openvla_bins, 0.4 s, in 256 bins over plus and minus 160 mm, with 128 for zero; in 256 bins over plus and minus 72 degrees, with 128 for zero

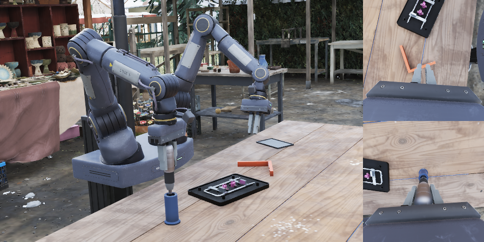R -38 123 1363, 6 98 20, -58 20 -79, 35. L 278 38 1844, -17 97 -17, -86 -6 51, 10. Base. Camera 583, -6 -98 -21

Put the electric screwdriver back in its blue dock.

129 141 131 128 128 128 0 128 128 128 128 128 128 23 128 128 128
